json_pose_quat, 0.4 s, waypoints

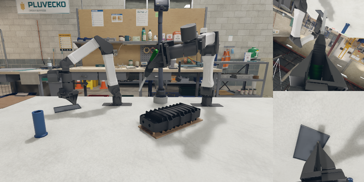R 142 -553 32, 0 -1 -100, 36 93 -1, 2. L 330 -95 275, -25 -95 -16, 95 -21 -24, 35. Camera 1019 -143 312, -97 -3 -22, -3 100 0
{"right": {"position": [0.142, -0.553, 0.032], "rotation": [0.001, 0.184, 0.983, -0.005], "gripper": 0.002}, "left": {"position": [0.330, -0.095, 0.275], "rotation": [0.329, 0.541, 0.537, -0.558], "gripper": 0.035}}

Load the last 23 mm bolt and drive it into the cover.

{"right": {"position": [0.139, -0.552, 0.031], "rotation": [-0.002, 0.063, 0.998, -0.001], "gripper": 0.000}, "left": {"rotation": [0.329, 0.540, 0.538, -0.558], "gripper": 0.025}}
